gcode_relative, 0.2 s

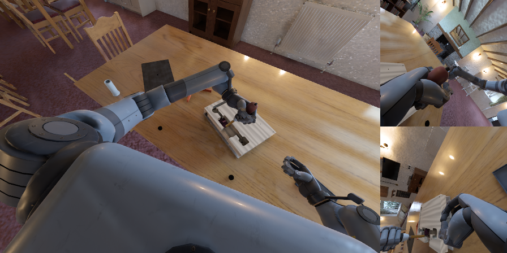R 360 -286 121, 35 94 1, 77 -29 -56, 0, tips 18 39 107, 24 50 109, 6 43 72, -13 41 64. L 396 -91 228, -97 -23 -6, -24 95 19, 0, tips 39 -59 104, 24 -37 71, 6 -35 70, -12 -32 64. Base. Head 21 62. Camera 110 23 648, 44 17 -88, 36 -93 0

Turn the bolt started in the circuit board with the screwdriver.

T2 G91 G1 X0.2 Y1.7 Z-8.8 A0.0 B-0.1 C0.3 S0.0
